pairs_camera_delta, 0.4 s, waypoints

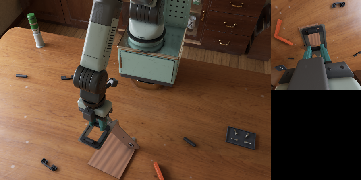R -125 113 933, -1 64 77, -89 -35 28, 31. Camera 1002, 1 -64 -77

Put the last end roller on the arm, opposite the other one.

position x=+4 y=-3 z=+9 rotation rx=+0.0 ry=+0.2 rz=-0.1 grip=-8
